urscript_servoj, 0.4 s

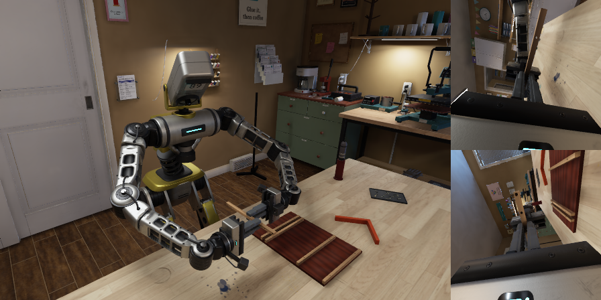R joints 63 33 -75 56 -13 68 -15, 549 -71 151, 0 100 1, 0 1 -100, 7. L joints 61 27 -77 71 -17 48 -12, 506 -51 151, -1 -100 -1, 0 1 -100, 7. Torso joints 345. Base. Camera 1043 -615 679, -71 60 -36, 64 77 0
servoj([1.0927, 0.5721, -1.3168, 0.9735, -0.2235, 1.1925, -0.2550]) # right
rq_move(238) # right
servoj([1.0612, 0.4681, -1.3516, 1.2468, -0.2910, 0.8330, -0.2126]) # left
rq_move(238) # left
set_torso([0.345])
set_base([0.000, 0.000, 0.0000])

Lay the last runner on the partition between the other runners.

rq_move(192) # right
servoj([1.0608, 0.4688, -1.3508, 1.2471, -0.2912, 0.8330, -0.2143]) # left
rq_move(254) # left
set_base([0.000, 0.000, 0.0003])
